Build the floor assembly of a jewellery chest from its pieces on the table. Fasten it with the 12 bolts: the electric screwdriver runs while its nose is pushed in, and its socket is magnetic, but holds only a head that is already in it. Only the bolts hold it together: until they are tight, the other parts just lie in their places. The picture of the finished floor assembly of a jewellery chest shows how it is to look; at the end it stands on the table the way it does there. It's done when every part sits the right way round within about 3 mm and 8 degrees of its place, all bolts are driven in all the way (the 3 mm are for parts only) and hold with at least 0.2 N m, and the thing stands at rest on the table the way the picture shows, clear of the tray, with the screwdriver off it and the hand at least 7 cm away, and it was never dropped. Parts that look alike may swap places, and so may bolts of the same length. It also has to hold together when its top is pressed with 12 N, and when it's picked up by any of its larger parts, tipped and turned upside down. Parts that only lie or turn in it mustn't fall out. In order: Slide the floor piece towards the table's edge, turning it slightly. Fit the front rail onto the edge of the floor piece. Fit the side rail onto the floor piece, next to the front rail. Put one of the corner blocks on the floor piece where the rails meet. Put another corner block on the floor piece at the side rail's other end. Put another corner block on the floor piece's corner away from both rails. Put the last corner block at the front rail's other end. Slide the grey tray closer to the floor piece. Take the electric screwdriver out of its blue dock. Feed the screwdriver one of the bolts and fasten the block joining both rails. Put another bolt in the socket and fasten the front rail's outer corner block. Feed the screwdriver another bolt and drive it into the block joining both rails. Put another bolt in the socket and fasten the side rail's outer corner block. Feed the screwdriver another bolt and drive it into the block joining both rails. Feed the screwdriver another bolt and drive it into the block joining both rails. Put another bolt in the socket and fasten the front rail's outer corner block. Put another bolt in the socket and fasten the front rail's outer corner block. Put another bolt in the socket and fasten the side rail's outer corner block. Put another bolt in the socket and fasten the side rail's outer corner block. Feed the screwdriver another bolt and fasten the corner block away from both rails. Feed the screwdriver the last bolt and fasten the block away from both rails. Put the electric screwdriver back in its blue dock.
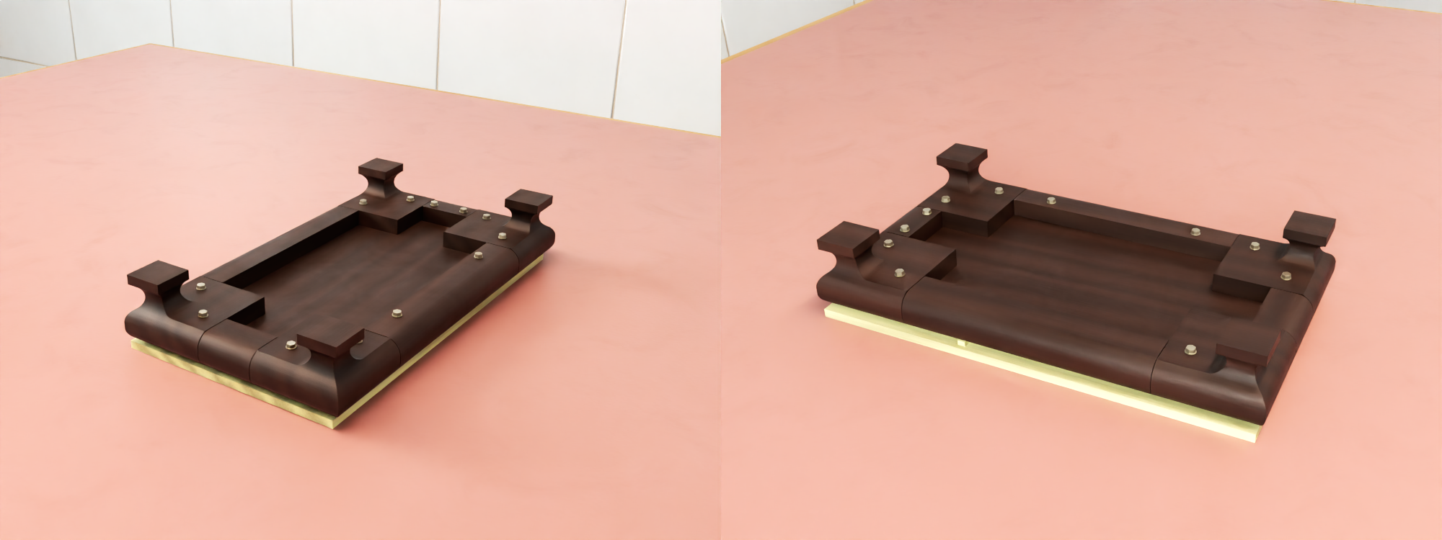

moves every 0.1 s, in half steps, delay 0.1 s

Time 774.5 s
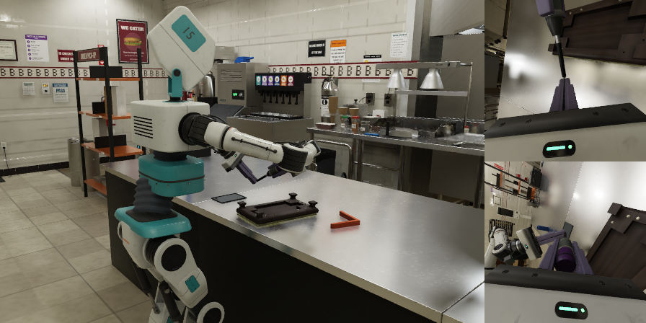C513 R536615693448550570545585472033e545575575 L519632716565576509452550428002e423569764

R497500501530470462500
R497500501532470458500
R497500501532470458500
R497500501531470460500
R497500501531468460500
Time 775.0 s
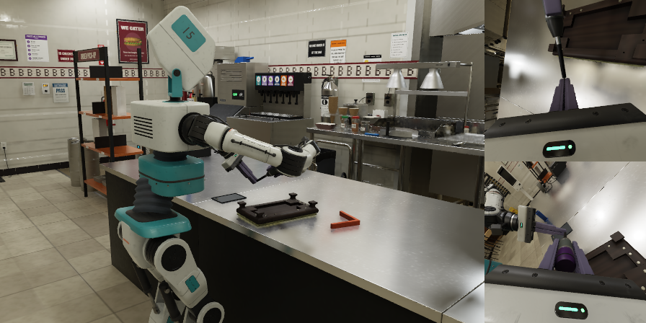C513 R536615693448550570576564511033e545578575 L519632716565576509452550428002e423569763

R498500499532468458500e499504502
R498500499532470458500
R498498499528472461500
R497500501528472461500
R497500501528472463500 L500500500
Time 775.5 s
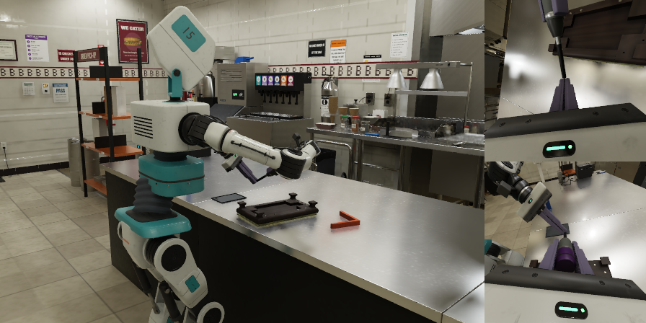C513 R536615693448550569585523547033e544581576 L519632716565576509452550428002e423569764

R497500501525474466500
R497500501516482478500
hold
hold
R498498499500500500500
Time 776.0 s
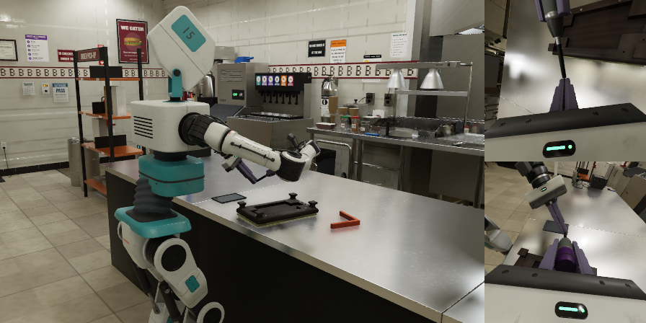C513 R536615693448550569579497562033e543583576 L519632716565576509452550428002e423569764

hold
hold
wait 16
L501500498500500500515
hold
hold
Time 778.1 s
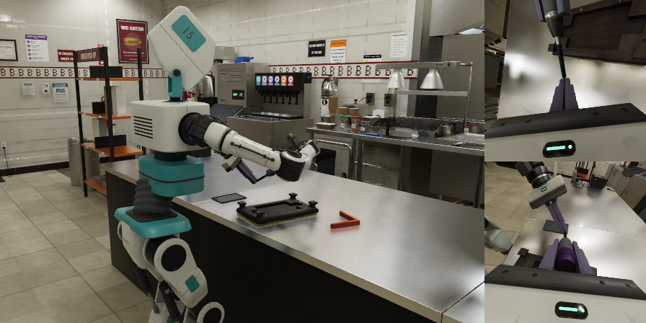C513 R536615693448550569579497561033e543582576 L519632716565576509452550428002e423569763

L500500500
hold
L497500503
R503498499 L495500502
R504496495 L492498504
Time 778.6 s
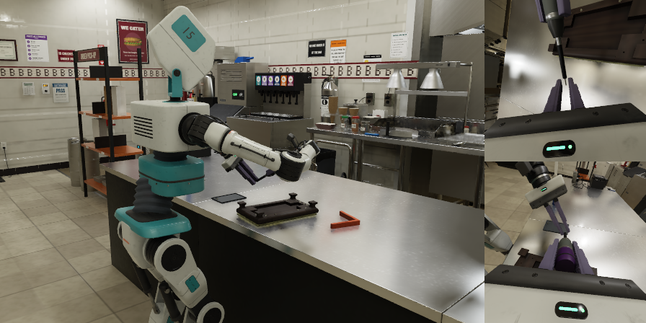C513 R536615693448550569579497562033e543583576 L519632716565576509452550428017e423569764

R505492491 L485496505499500502500
R503490486494504500500 L471500509499502508500
R495490483486510497500 L459506515498506516500
R486490480479516495500 L444518521497510527500
R476490479470520494500 L431526527496514535495
